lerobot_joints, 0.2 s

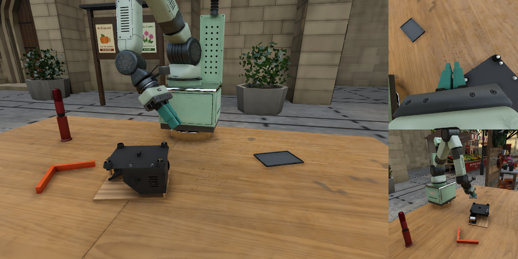R joints 19 37 7 134 74 38 15, 354 36 167, 11 64 -76, 98 -17 0, 8. Camera 934 229 353, -92 -21 -32, -22 97 0
{"j1.pos": 19.1, "j2.pos": 37.0, "j3.pos": 6.9, "j4.pos": 134.0, "j5.pos": 74.1, "j6.pos": 38.1, "j7.pos": 15.2, "grip.pos": 9}

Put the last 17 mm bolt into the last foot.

{"j1.pos": 27.9, "j2.pos": 42.7, "j3.pos": 5.8, "j4.pos": 130.8, "j5.pos": 72.8, "j6.pos": 47.7, "j7.pos": 9.3, "grip.pos": 0}
